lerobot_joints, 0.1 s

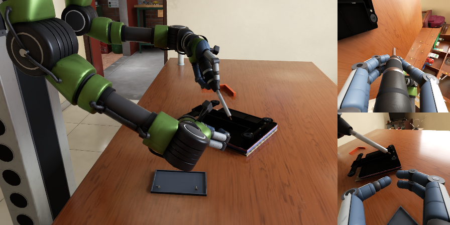R joints 5 7 57 74 -94 -6, 509 -39 129, 51 76 -41, 78 -61 -15, 10, tips 0 -14 129, 12 13 130, -12 13 131. L joints 6 -16 102 90 -57 87, 485 83 233, 46 -57 -68, 43 -52 74, 19, tips 0 21 145, 12 -17 146, -12 -15 145. Torso joints 783. Base. Camera 512 -728 511, -18 89 -42, 98 19 -2
{"right_j1.pos": 4.8, "right_j2.pos": 6.5, "right_j3.pos": 56.7, "right_j4.pos": 74.2, "right_j5.pos": -94.2, "right_j6.pos": -5.9, "right_grip.pos": 8, "right_thumb_x.pos": 0.0, "right_thumb_y.pos": -13.8, "right_thumb_z.pos": 129.2, "right_index_x.pos": 11.5, "right_index_y.pos": 12.8, "right_index_z.pos": 130.4, "right_middle_x.pos": -11.5, "right_middle_y.pos": 13.1, "right_middle_z.pos": 130.8, "left_j1.pos": 6.0, "left_j2.pos": -16.0, "left_j3.pos": 101.9, "left_j4.pos": 89.7, "left_j5.pos": -56.7, "left_j6.pos": 87.1, "left_grip.pos": 15, "left_thumb_x.pos": 0.0, "left_thumb_y.pos": 20.7, "left_thumb_z.pos": 144.6, "left_index_x.pos": 11.5, "left_index_y.pos": -16.5, "left_index_z.pos": 145.9, "left_middle_x.pos": -11.5, "left_middle_y.pos": -14.6, "left_middle_z.pos": 145.3, "t1.pos": 783.0, "forward.pos": 0.0, "left.pos": 0.0, "turn_left.pos": 0.0}

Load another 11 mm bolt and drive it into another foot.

{"right_j1.pos": 6.0, "right_j2.pos": -0.2, "right_j3.pos": 73.2, "right_j4.pos": 64.5, "right_j5.pos": -97.0, "right_j6.pos": 13.2, "right_grip.pos": 8, "right_thumb_x.pos": 0.0, "right_thumb_y.pos": -13.9, "right_thumb_z.pos": 129.1, "right_index_x.pos": 11.5, "right_index_y.pos": 12.6, "right_index_z.pos": 130.4, "right_middle_x.pos": -11.5, "right_middle_y.pos": 12.6, "right_middle_z.pos": 130.8, "left_j1.pos": 6.4, "left_j2.pos": -9.1, "left_j3.pos": 99.9, "left_j4.pos": 80.6, "left_j5.pos": -61.4, "left_j6.pos": 93.4, "left_grip.pos": 4, "left_thumb_x.pos": 0.0, "left_thumb_y.pos": -11.3, "left_thumb_z.pos": 128.5, "left_index_x.pos": 11.5, "left_index_y.pos": 9.5, "left_index_z.pos": 133.9, "left_middle_x.pos": -11.5, "left_middle_y.pos": 7.4, "left_middle_z.pos": 134.4, "t1.pos": 783.1, "forward.pos": 0.0, "left.pos": 0.2, "turn_left.pos": 0.0}
